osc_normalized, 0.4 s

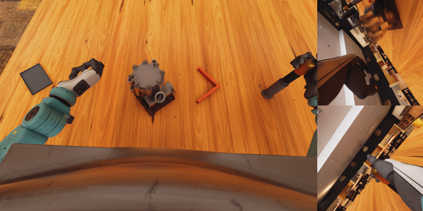R 471 -415 196, 48 87 13, 87 -48 3, 0, tips 66 95 80, 23 59 92, 5 55 90. L 440 257 191, 91 35 -22, -39 91 -13, 8, tips 18 -30 107, 18 -64 108, 7 -43 74. Base. Head 3 66. Camera 122 3 593, 40 2 -92, 4 -100 0

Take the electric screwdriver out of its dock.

[0.007, 0.002, 0.126, 0.000, 0.000, 0.000, 1.00, 0.000, 0.000, 0.000, 0.000, -0.013, -0.012, -0.001, -0.009, -0.005, 0.000, 0.000, 0.000, 0.000, 0.000, 0.000, 0.83, 0.000, 0.000, 0.000, 0.000, 0.000, 0.000, 0.000, 0.000, 0.000, 0.000, 0.000, 0.000, 0.000, 0.000]
